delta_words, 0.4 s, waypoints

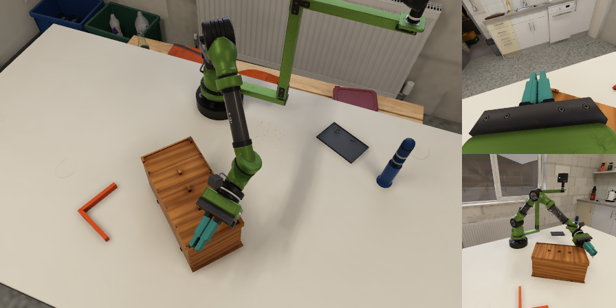R -69 813 326, -52 29 -80, -84 -1 54, 6. Camera 1014, 1 82 58, 100 -1 0

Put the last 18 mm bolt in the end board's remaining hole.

R left 6 down 1 away 4 tipaway 0 close 6
